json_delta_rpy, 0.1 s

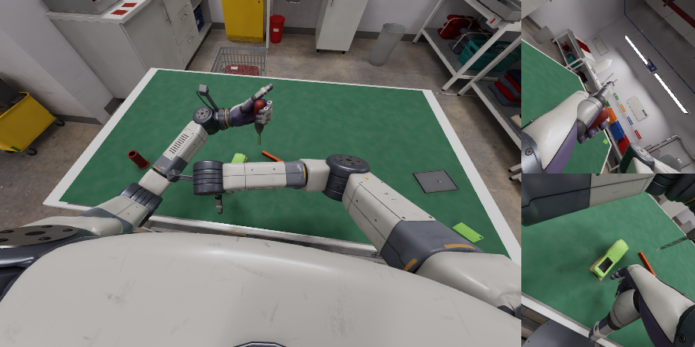R 326 167 103, -28 -1 -96, 96 2 -28, 72, tips 15 -12 123, 15 105 124, 6 44 74, -10 40 66, -21 39 60. L 520 35 305, -48 -86 19, -88 48 -2, 0, tips 64 -97 79, 21 -36 82, 5 -30 72, -11 -29 68, -29 -44 76. Base. Head 9 60. Camera 116 12 658, 49 7 -87, 15 -99 0

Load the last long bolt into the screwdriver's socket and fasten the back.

{"base": {"forward": -0.5, "left": 19.7, "turn_left": 0.0}}
